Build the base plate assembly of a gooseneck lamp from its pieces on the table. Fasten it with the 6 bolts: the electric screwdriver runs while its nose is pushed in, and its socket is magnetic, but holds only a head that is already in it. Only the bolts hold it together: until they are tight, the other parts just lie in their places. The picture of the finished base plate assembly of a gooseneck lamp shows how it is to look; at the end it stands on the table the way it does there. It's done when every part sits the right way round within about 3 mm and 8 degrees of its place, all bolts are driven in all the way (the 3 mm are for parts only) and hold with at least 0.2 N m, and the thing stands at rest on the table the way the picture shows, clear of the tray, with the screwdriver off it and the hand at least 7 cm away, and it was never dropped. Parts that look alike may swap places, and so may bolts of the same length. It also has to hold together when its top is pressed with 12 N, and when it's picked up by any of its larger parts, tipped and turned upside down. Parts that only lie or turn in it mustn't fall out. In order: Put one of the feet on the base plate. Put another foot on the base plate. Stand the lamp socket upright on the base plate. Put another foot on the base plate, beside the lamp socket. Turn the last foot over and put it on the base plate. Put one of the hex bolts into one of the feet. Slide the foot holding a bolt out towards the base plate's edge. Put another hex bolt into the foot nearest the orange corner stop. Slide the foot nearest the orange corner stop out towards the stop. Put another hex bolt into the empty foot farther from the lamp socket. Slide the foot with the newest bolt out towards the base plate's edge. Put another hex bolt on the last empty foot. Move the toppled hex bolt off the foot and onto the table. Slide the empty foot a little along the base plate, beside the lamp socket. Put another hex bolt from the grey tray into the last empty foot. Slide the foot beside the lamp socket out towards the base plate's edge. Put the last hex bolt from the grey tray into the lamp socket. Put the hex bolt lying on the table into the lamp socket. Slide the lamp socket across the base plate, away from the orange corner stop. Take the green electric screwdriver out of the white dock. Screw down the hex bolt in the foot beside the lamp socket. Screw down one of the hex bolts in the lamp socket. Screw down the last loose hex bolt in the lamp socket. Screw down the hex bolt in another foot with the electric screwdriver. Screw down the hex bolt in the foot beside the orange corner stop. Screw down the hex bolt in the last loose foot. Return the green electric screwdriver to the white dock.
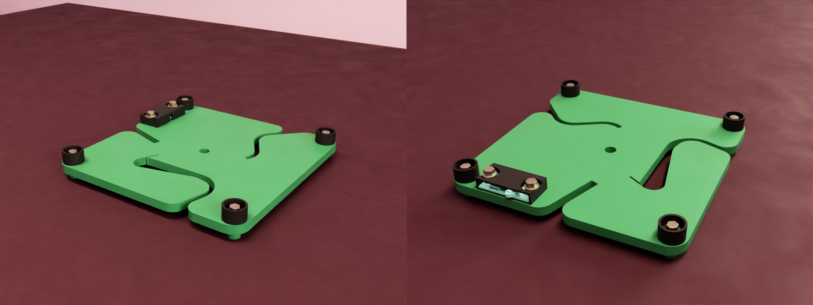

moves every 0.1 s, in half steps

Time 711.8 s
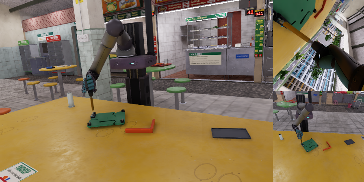C513 R414559544439513422579510439000t535564602i520539566m505538566r490535561l477535556e469480567

R496512527
R497512519
R498512513498500499500
R498514506i501506492
